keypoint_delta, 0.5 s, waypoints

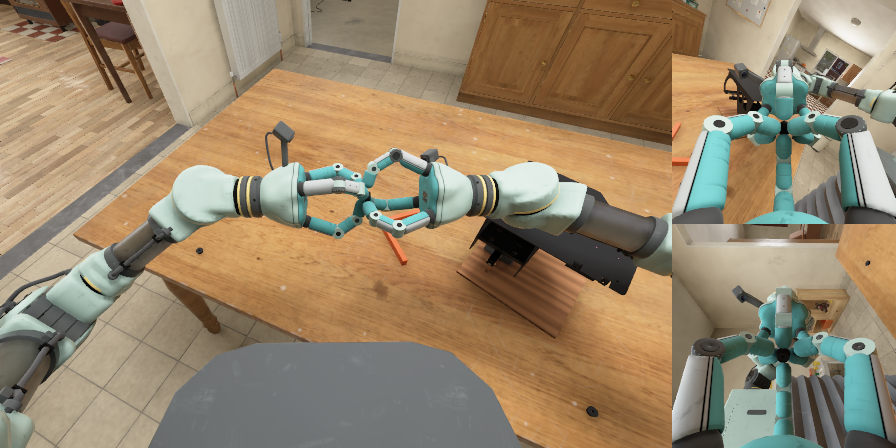R 37 326 318, -100 0 -1, 1 87 -49, 25, tips 0 -20 132, 18 10 132, -18 10 132. L 45 325 319, 100 0 1, 0 -87 -50, 10, tips 0 13 132, 11 -7 132, -11 -7 132. Base. Camera 622, 0 77 63, 100 0 0

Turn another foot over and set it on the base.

R496499500500514493500490507t500506498i494496496m507496497 L500500500500509505500491495t500497498i494502496m506503496 B500500500
